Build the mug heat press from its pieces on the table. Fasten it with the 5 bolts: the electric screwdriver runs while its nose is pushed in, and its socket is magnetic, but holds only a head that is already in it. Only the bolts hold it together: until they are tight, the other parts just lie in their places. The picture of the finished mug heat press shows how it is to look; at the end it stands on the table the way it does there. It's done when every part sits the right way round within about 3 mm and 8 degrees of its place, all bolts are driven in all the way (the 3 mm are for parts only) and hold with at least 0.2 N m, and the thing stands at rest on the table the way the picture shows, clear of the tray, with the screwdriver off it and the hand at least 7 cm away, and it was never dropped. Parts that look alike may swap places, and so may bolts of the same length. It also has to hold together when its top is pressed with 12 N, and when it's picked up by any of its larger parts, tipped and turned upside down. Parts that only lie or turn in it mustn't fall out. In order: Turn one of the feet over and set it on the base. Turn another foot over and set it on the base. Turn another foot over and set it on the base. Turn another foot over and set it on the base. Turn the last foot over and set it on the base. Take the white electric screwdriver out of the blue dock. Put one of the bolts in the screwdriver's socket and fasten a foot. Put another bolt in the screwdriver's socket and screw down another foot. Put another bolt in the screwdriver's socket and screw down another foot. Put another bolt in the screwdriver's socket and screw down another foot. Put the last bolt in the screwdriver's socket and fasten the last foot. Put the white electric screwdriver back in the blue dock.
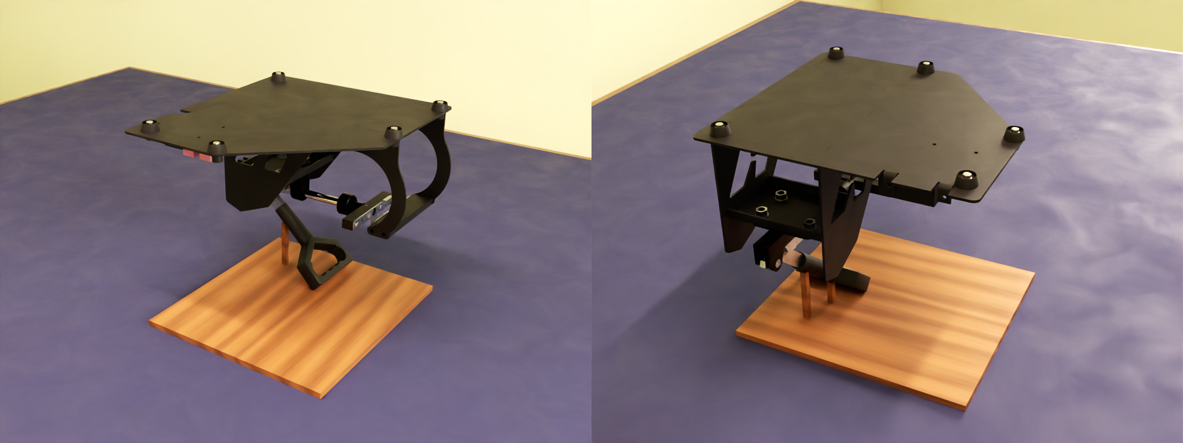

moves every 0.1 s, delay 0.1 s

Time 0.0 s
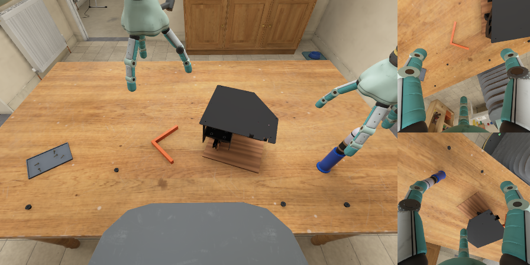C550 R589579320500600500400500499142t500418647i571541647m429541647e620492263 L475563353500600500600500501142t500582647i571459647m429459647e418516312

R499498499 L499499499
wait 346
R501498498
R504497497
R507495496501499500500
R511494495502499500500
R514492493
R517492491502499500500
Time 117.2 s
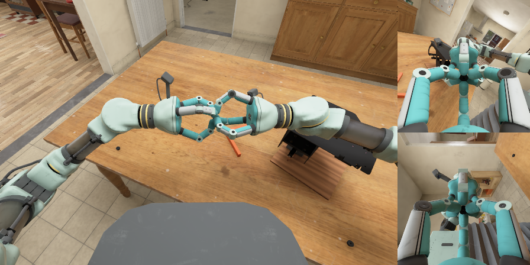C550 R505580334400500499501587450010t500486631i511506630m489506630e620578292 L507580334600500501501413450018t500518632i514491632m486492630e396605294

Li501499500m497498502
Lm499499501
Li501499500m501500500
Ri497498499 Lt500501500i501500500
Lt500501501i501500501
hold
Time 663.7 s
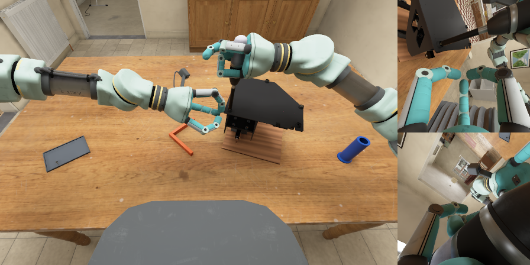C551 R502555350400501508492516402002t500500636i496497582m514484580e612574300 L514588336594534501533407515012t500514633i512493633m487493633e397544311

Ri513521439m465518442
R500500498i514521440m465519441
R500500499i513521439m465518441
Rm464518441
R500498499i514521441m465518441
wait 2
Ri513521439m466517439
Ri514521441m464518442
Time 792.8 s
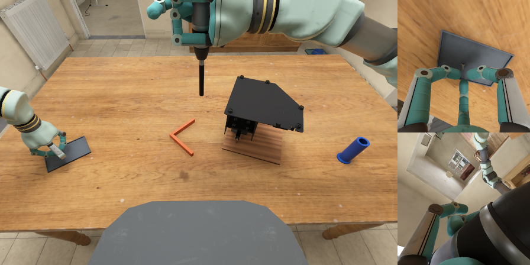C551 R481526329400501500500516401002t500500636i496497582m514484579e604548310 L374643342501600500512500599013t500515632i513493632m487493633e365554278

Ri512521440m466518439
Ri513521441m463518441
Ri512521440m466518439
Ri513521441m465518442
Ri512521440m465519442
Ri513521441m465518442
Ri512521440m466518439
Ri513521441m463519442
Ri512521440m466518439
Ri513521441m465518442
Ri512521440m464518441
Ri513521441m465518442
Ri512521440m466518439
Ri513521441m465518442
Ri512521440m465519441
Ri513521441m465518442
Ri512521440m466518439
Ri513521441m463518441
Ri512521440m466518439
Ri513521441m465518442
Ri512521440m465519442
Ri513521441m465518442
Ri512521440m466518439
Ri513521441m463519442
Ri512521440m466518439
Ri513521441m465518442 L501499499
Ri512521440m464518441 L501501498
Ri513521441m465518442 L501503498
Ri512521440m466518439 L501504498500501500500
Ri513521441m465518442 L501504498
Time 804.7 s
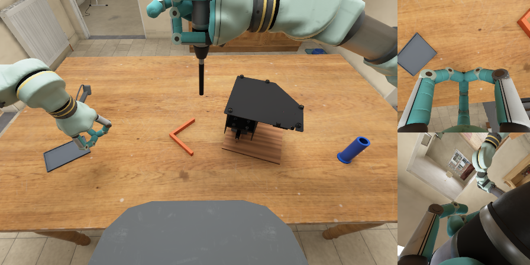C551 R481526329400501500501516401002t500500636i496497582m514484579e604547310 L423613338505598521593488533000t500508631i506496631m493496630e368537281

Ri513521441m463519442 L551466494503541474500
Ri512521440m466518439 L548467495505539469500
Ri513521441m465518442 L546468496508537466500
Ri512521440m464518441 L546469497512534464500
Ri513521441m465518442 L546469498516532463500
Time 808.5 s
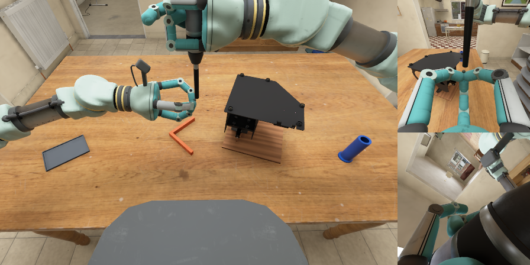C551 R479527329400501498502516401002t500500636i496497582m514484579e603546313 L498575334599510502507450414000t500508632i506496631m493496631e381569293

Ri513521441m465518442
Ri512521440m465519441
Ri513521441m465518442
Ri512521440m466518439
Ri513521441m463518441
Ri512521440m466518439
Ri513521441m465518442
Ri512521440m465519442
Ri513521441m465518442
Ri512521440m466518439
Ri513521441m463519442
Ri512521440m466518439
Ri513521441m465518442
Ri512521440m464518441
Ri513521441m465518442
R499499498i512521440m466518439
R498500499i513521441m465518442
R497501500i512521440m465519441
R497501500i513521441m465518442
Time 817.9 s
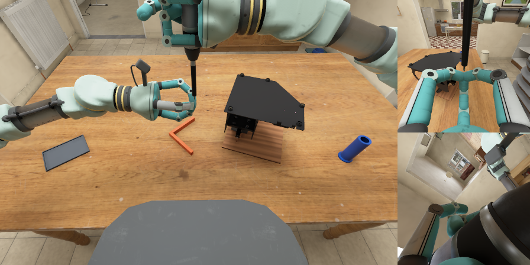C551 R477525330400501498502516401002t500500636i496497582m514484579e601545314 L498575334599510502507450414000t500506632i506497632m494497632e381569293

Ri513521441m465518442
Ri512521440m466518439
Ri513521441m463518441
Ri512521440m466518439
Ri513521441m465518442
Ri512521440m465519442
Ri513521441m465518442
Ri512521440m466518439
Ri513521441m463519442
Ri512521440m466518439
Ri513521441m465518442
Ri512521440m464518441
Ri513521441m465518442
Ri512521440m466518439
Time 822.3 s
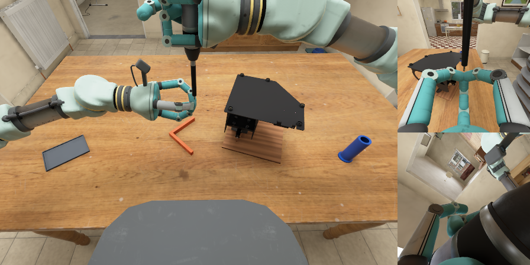C551 R477525330400501498502516401002t500500636i496497582m514484579e601545314 L498575334599510502507450414000t500506632i506497632m494497632e381569293

Ri513521441m465518442
Ri512521440m466518439
Ri513521441m465518442
Ri512521440m465519441
Ri513521441m465518442
Ri512521440m466518439
Ri513521441m463518441
Ri512521440m466518439
Ri513521441m465518442
Ri512521440m465519442
Ri513521441m465518442
Ri512521440m466518439
Ri513521441m463519442
Ri512521440m466518439
Ri513521441m465518442
Ri512521440m464518441
Ri513521441m465518442
Ri512521440m466518439
Ri513521441m465518442
Ri512521440m465519441
Ri513521441m465518442
Ri512521440m466518439
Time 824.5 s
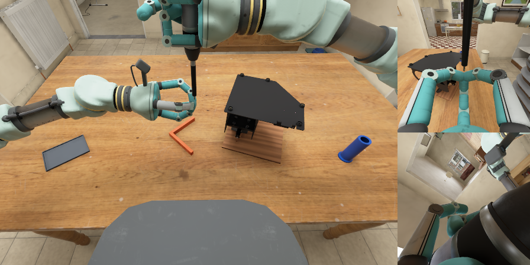C551 R477525330400501498502516401002t500500636i496497582m514484579e601545314 L498575334599510502507450414000t500506632i506497632m494497632e381569293

Ri513521441m463518441
Ri512521440m466518439
Ri513521441m465518442
Ri512521440m465519442
Ri513521441m465518442
Ri512521440m466518439
Ri513521441m463519442
Ri512521440m466518439
Ri513521441m465518442 Lt500497497i495502496m505503496
R501497498i512521440m464518441 L499499498t500502499i501499499m500500499
R501494498i513521441m465518442 L495499498t500507500i506496500m495497500
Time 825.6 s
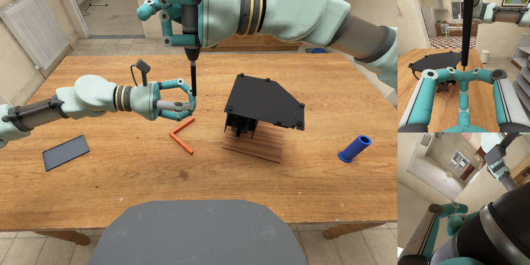C551 R477525330400501498502516401002t500500636i496497582m514484579e601545314 L498575334599510502507450414000t500506632i506497632m494497632e381569293

R502491498i512521440m466518439 L490498498t500507501i507495501m494496501
R505490498i513521441m465518442 L482496498
R509490499i512521440m465519441 L474495498
R512492499i513521441m465518442 L468492498t500501500
R512494499i512521440m466518439 L466490498
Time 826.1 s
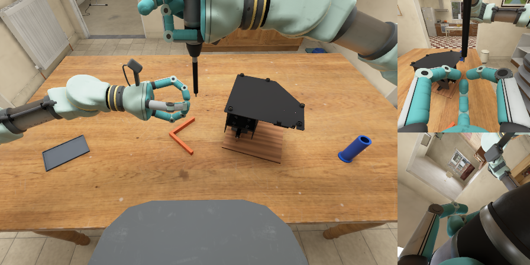C551 R478523330400501498502516401002t500500636i496497582m514484579e602544313 L493574334599510502507450414012t500514633i512493633m488493632e378569290

R509497498i513521441m463518441 L470488497
R505498498i512521440m466518439 L477489497
Ri513521441m465518442 L485491498
Ri512521440m465519442
Ri513521441m465518442
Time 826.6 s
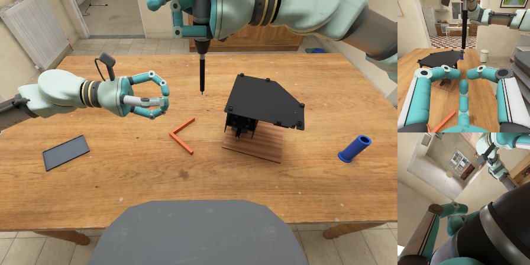C551 R482522330400501498502516401002t500500636i496497582m514484579e604545312 L481570333599510503507450414013t500514633i513492633m487493632e372567283

Ri512521440m466518439
Ri513521441m463519442
Ri512521440m466518439
Ri513521441m465518442
Ri512521440m464518441
Ri513521441m465518442
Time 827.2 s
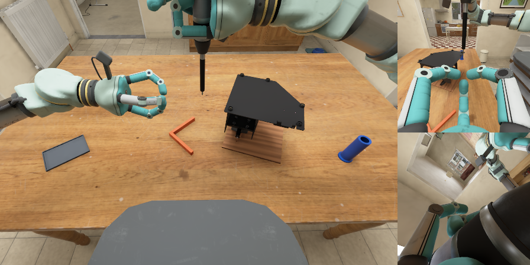C551 R482522330400501498502516401002t500500636i496497582m514484579e604545312 L481570333599510502507450414013t500514633i513492633m487493632e372567283

Ri512521440m466518439
Ri513521441m465518442
Ri512521440m465519441
Ri513521441m465518442
Ri512521440m466518439 B499499494
Ri513521441m463518441 B498496479
Ri512521440m466518439 B496493461
Ri513521441m465518442 B494491449
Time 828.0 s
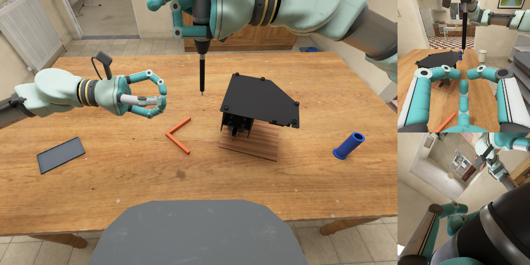C551 R483522330400501500501516401002t500500636i496497582m514484579e605545312 L483570334600510501506450414013t500514633i513492633m487493632e373567282

Ri512521440m465519442 B493491445
Ri513521441m465518442 B494491449
Ri512521440m466518439 B496494462
Ri513521441m463519442 B498497482
Ri512521440m466518439 B500499495
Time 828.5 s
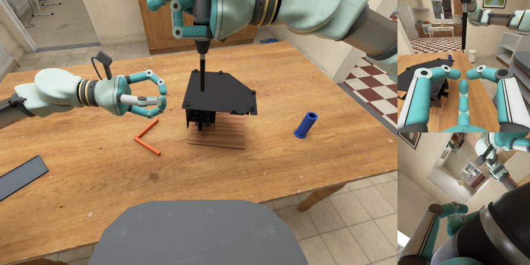C551 R483522331400500500500516401002t500500636i496497582m514484579e603545312 L482570335599511501506450414013t500514633i513492633m487493632e370567285

Ri513521441m465518442 B500500498
Ri512521440m464518441 B500500496
Ri513521441m465518442 B500499493
Ri512521440m466518439 B499497491
Ri513521441m465518442 B499497489
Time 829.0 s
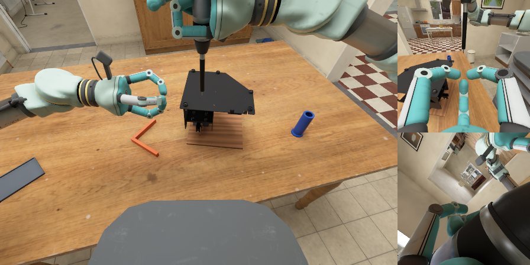C551 R482524332400501500501516401002t500500636i496497582m514484579e604547313 L481572336599510501506450414013t500514633i513492633m487493632e372570286

Ri512521440m465519441 B499497487
Ri513521441m465518442 B499497486
Ri512521440m466518439 B499497485
Ri513521441m463518441 B499497484
Ri512521440m466518439 B499497482
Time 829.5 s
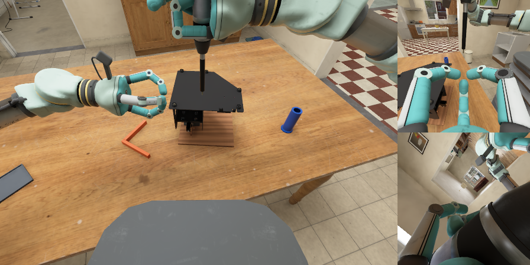C550 R482524331400501500500516401002t500500636i496497582m514484579e604547312 L481572335599510501506450414013t500514633i513492633m487493632e371569285

Ri513521441m465518442 B499497482
Ri512521440m465519442 B499496482
Ri513521441m465518442 B499496483
Ri512521440m466518439 B499497483
Ri513521441m463519442 B499497484
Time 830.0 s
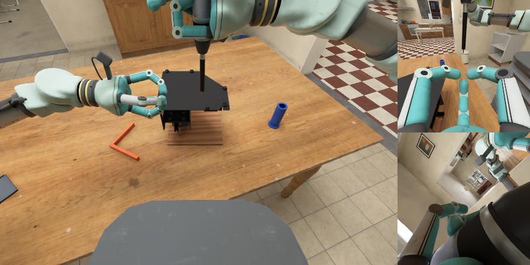C550 R482523332400501499501516401002t500500636i496497582m514484579e604545314 L481571336599510502507450414013t500514633i513492633m487493632e371568285

Ri512521440m466518439 B499497485
Ri513521441m465518442 B499497486
Ri512521440m464518441 B499497488
Ri513521441m465518442 B499498490
Ri512521440m466518439 B499498491
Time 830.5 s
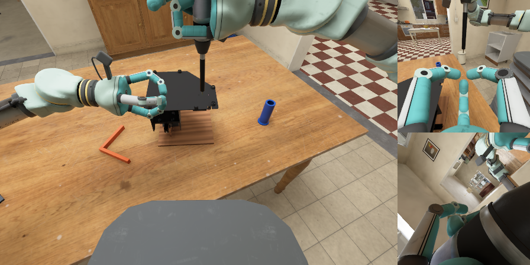C551 R483524331400501500500516401002t500500636i496497582m514484579e605546311 L483572335599510500505450414013t500514633i513492633m487493632e372569285

Ri513521441m465518442 B499499493
Ri512521440m465519441 B500499496
Ri513521441m465518442
Ri512521440m466518439
Ri513521441m463518441
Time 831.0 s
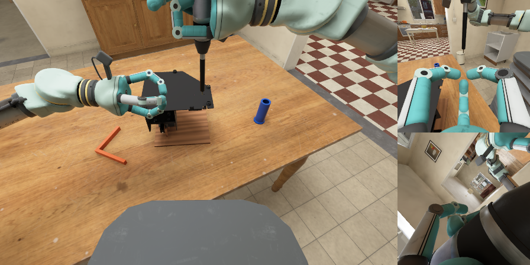C551 R482523331400501497503516401002t500500636i496497582m514484579e605546314 L481571335599510503508450414013t500514633i513492633m487493632e373569283

Ri512521440m466518439
Ri513521441m465518442
Ri512521440m465519442
Ri513521441m465518442
Ri512521440m466518439
Ri513521441m463519442
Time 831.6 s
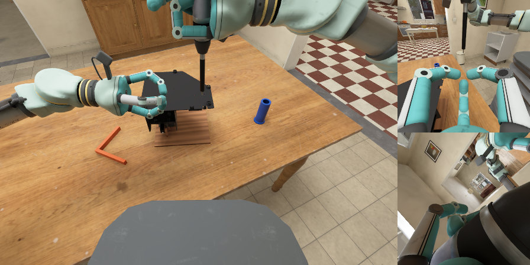C551 R482523331400501497503516401002t500500636i496497582m514484579e605546314 L481572335599510503508450414013t500514633i513492633m487493632e373569283

Ri512521440m466518439
Ri513521441m465518442
Ri512521440m464518441
Ri513521441m465518442
Ri512521440m466518439
Ri513521441m465518442
Ri512521440m465519441
Ri513521441m465518442
Ri512521440m466518439
Ri513521441m463518441
Ri512521440m466518439
Ri513521441m465518442
Ri512521440m465519442
Ri513521441m465518442
Ri512521440m466518439
R501500500i513521441m463519442 L502500500498500500500
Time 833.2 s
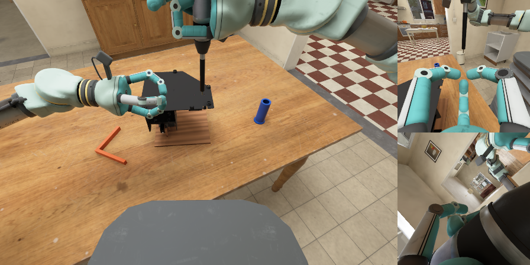C551 R481525330400501499501516401002t500500636i496497582m514484579e604547311 L480573334599510502506450414013t500514633i513492633m487493632e371570284

R502503504i512521440m466518439 L505503502494499501500
R504509512500501499500i513521441m465518442 L510506505485498503500
R508516524500502499500i512521440m464518441 L515510508474497505500
R511523535500503500500i513521441m465518442 L518512510464495507500
R512529543500504500500i512521440m466518439 L518514511456492509500
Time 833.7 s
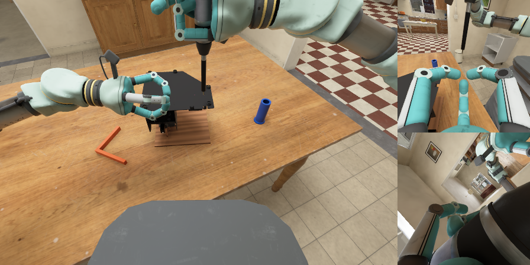C551 R483526335400501498502516401002t500500636i496497582m514484579e605550315 L484574336599513503510439422013t500514633i513492633m487493632e374568286

R512533544500505500500i513521441m465518442 L519514511452490510500e515472524
R511534540500505499500i512521440m465519441 L520515511451489510500
R509533534500504499500i513521441m465518442 L521515510451487510500
R508529527501503499500i512521440m466518439 L522515508454487509500
R506525519i513521441m463518441 L521514506462488508500e522474523
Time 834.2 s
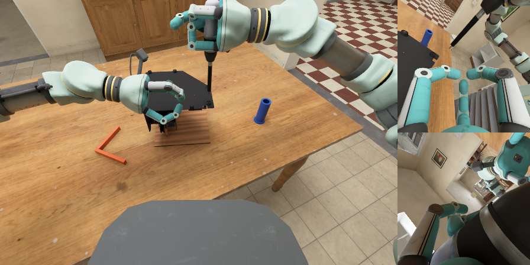C551 R487540351400501505495516401002t500500636i496497582m514484579e601564312 L491581340597526501525406477013t500514633i513492633m487493632e379559296

R504520511i512521440m466518439 L519514504474491506500
R501513504500501499500i513521441m465518442 L515511501
R500508501i512521440m465519442 L510507499
R499504499i513521441m465518442
Ri512521440m466518439 L501500498500500500500
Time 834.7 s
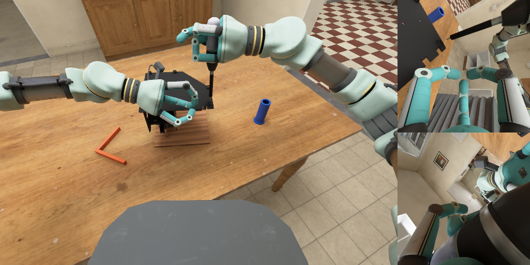C551 R488550357400501507493516402002t500500636i496497582m514484579e600570311 L497588342594534501533407515013t500514633i513492633m487493632e385553302

Ri513521441m463519442
Ri512521440m466518439 L500499499
Ri513521441m465518442
Ri512521440m464518441
Ri513521441m465518442
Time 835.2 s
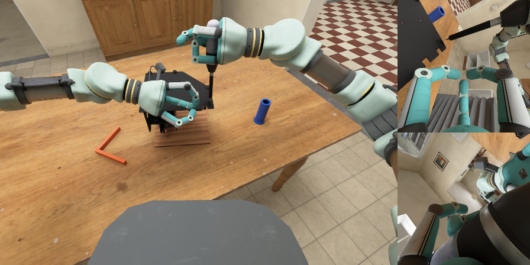C551 R488550357400501507493516402002t500500636i496497582m514484579e600571311 L498588342594534501533407515013t500514633i513492633m487493632e386553302

Ri512521440m466518439
Ri513521441m465518442
Ri512521440m465519441
Ri513521441m465518442
Ri512521440m466518439
Ri513521441m463518441
Ri512521440m466518439
Ri513521441m465518442
Ri512521440m465519442
Ri513521441m465518442
Ri512521440m466518439
Ri513521441m463519442
Ri512521440m466518439
Ri513521441m465518442
Ri512521440m464518441
Ri513521441m465518442
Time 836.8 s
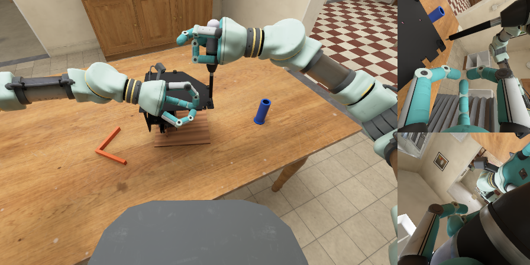C551 R488550357400501507493516402002t500500636i496497582m514484579e600571311 L498588342594534501533407515013t500514633i513492633m487493632e386553302

Ri512521440m466518439
Ri513521441m465518442
Ri512521440m465519441
Ri513521441m465518442
Ri512521440m466518439
Ri513521441m463518441
Ri512521440m466518439
Ri513521441m465518442
Ri512521440m465519442
Ri513521441m465518442
Ri512521440m466518439
Ri513521441m463519442
Ri512521440m466518439
Ri513521441m465518442
Ri512521440m464518441
Ri513521441m465518442
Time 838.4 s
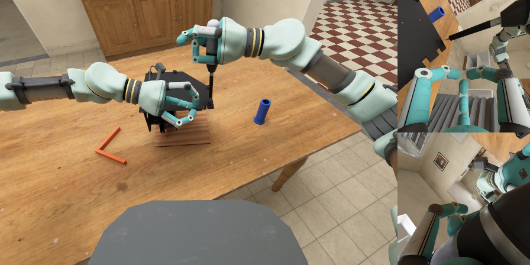C551 R488550357400501507493516402002t500500636i496497582m514484579e600571311 L498588342594534501533407515013t500514633i513492633m487493632e386553302

Ri512521440m466518439
Ri513521441m465518442
Ri512521440m465519441
Ri513521441m465518442
Ri512521440m466518439
R499499498i513521441m463518441
R497500498i512521440m466518439
R496500497i513521441m465518442
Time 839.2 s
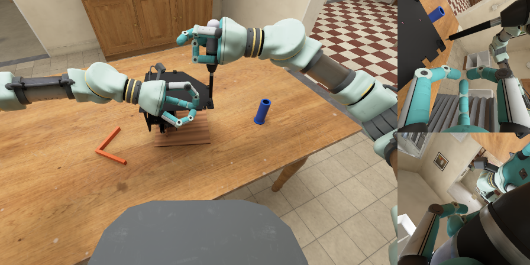C551 R488550357400501507493516402002t500500636i496497582m514484579e600571311 L498588342594534501533407515013t500514633i513492633m487493632e386553302

R495500497i512521440m465519442
R496500497i513521441m465518442
R497501497i512521440m466518439
R499501498i513521441m463519442
R500502499i512521440m466518439
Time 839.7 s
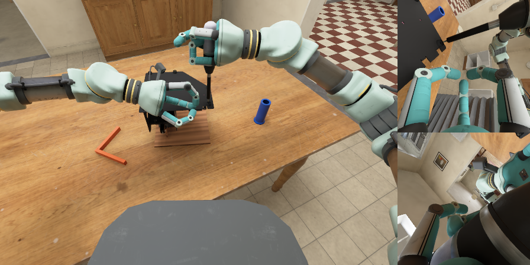C551 R486551356400501507493516402002t500500636i496497582m514484579e599571312 L498588342594534501533407515013t500514633i513492633m487493632e386553302

R501501499i513521441m465518442
Ri512521440m464518441
R501500498i513521441m465518442
R500500498i512521440m466518439
R500500498i513521441m465518442
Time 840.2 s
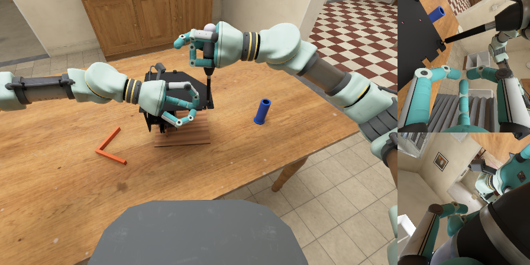C551 R486552356400501507493516402002t500500636i496497582m514484579e599572312 L498588342594534501533407515013t500514633i513492633m487493632e386553302

R500500498i512521440m465519441
R500500498i513521441m465518442
R500500498i512521440m466518439
R500500498i513521441m463518441
R500500498i512521440m466518439
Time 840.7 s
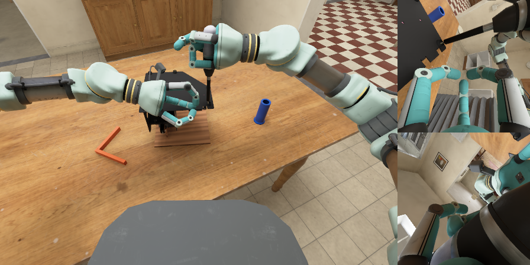C551 R486553356400501507493516402002t500500636i496497582m514484579e599572312 L498588342594534501533407515013t500514633i513492633m487493632e386553302

R500500498i513521441m465518442
R500500499i512521440m465519442
R500501499i513521441m465518442
R500498499i512521440m466518439
Ri513521441m463519442
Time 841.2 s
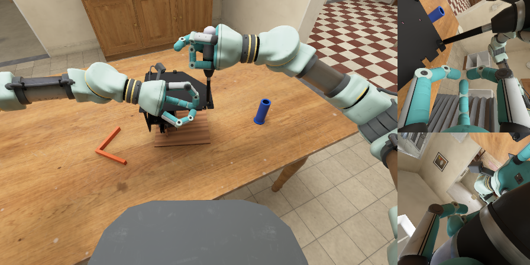C551 R486553356400501507493517402002t500500636i496497582m514484579e599572312 L498588342594534501533407515013t500514633i513492633m487493632e386553303

Ri512521440m466518439
Ri513521441m465518442
Ri512521440m464518441
Ri513521441m465518442
Ri512521440m466518439
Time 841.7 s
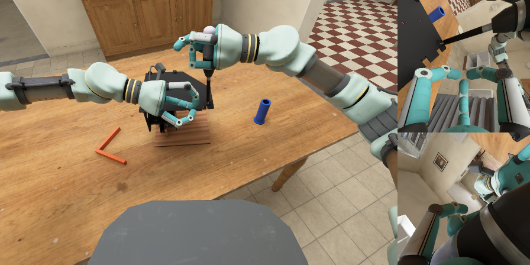C551 R486553356400501507493516402002t500500636i496497582m514484579e599572312 L498588342594534501533407515013t500514633i513492633m487493632e386553302

Ri513521441m465518442
Ri512521440m465519441
Ri513521441m465518442
Ri512521440m466518439
Ri513521441m463518441
Ri512521440m466518439
Ri513521441m465518442
Ri512521440m465519442
Ri513521441m465518442
Ri512521440m466518439
Ri513521441m463519442
Ri512521440m466518439
Ri513521441m465518442
Ri512521440m464518441
Ri513521441m465518442
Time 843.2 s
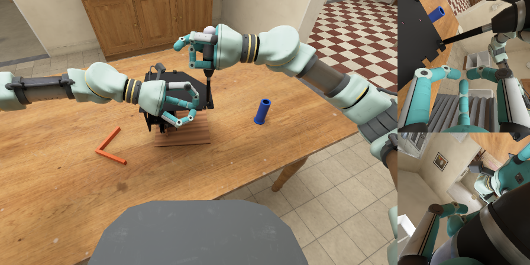C551 R486553356400501507493516402002t500500636i496497582m514484579e599572312 L498588342594534501533407515013t500514633i513492633m487493632e386553302

Ri512521440m466518439
Ri513521441m465518442
Ri512521440m465519441
Ri513521441m465518442
Ri512521440m466518439
Ri513521441m463518441
Ri512521440m466518439
R500497498i513521441m465518442
R501496499i512521440m465519442
Ri513521441m465518442
R502496500i512521440m466518439
Ri513521441m463519442
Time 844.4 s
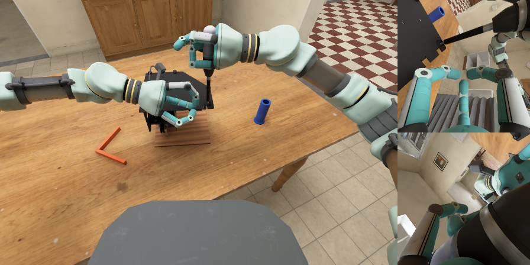C551 R486553356400501507493516402002t500500636i496497582m514484579e599572312 L498588342594534501533407515013t500514633i513492633m487493632e386553302

R502498500i512521440m466518439
R501499499i513521441m465518442
R501500499i512521440m464518441
Ri513521441m465518442
R500500499i512521440m466518439
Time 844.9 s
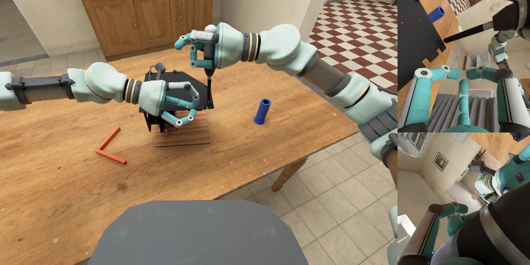C551 R486553357400501507493516402002t500500636i496497582m514484579e599572312 L498588342594534501533407515013t500514633i513492633m487493632e386553302

Ri513521441m465518442
R499500498i512521440m465519441
R499500498i513521441m465518442
R499501498i512521440m466518439
Ri513521441m463518441
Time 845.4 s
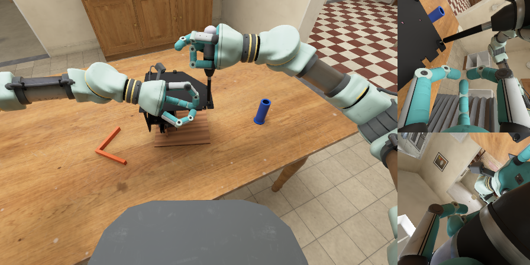C551 R486553357400501507493517402002t500500636i496497582m514484579e599573312 L498588342594534501533407515013t500514633i513492633m487493632e386553303

R500498499i512521440m466518439
Ri513521441m465518442
Ri512521440m465519442
Ri513521441m465518442
Ri512521440m466518439
Ri513521441m463519442
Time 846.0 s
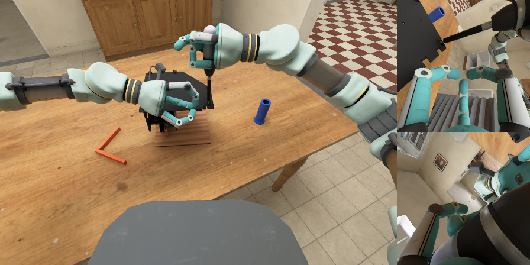C551 R486553357400502507493516402002t500500636i496497582m514484579e599572312 L498588342594534501533407515013t500514633i513492633m487493632e386553302

Ri512521440m466518439
Ri513521441m465518442
Ri512521440m464518441
Ri513521441m465518442
Ri512521440m466518439
Ri513521441m465518442
Ri512521440m465519441
Ri513521441m465518442
Ri512521440m466518439
Ri513521441m463518441
Ri512521440m466518439
Ri513521441m465518442
Ri512521440m465519442
Ri513521441m465518442
Ri512521440m466518439
Ri513521441m463519442
Ri512521440m466518439
Ri513521441m465518442
Ri512521440m464518441
Ri513521441m465518442
Ri512521440m466518439
Ri513521441m465518442
Ri512521440m465519441
Ri513521441m465518442
R500498498500500500500i512521440m466518439
R500496498i513521441m463518441
R500496497i512521440m466518439
Ri513521441m465518442
Ri512521440m465519442
R500499498i513521441m465518442
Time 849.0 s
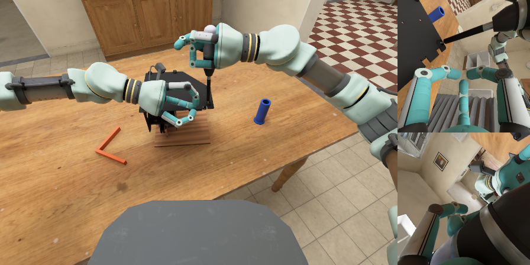C551 R486553356400501507493516402002t500500636i496497582m514484579e599572312 L498588342594534501533407515013t500514633i513492633m487493632e386553302

Ri512521440m466518439
R500500499i513521441m463519442
R500500499i512521440m466518439
R500500499i513521441m465518442
R500500499i512521440m464518441
R501501499i513521441m465518442
R500498499i512521440m466518439
R501498499i513521441m465518442
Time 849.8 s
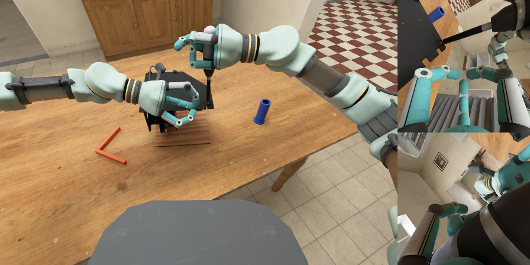C551 R486553357400501507493516402002t500500636i496497582m514484579e599573312 L498588342594534501533407515013t500514633i513492633m487493632e386553303

Ri512521440m465519441
Ri513521441m465518442
Ri512521440m466518439
Ri513521441m463518441
Ri512521440m466518439
Ri513521441m465518442
Ri512521440m465519442
Ri513521441m465518442
Ri512521440m466518439
Ri513521441m463519442
Ri512521440m466518439
Ri513521441m465518442
Ri512521440m464518441
Ri513521441m465518442
Ri512521440m466518439
Ri513521441m465518442
Ri512521440m465519441
Ri513521441m465518442
Ri512521440m466518439
Ri513521441m463518441
Ri512521440m466518439
Ri513521441m465518442
Ri512521440m465519442
Ri513521441m465518442
Ri512521440m466518439
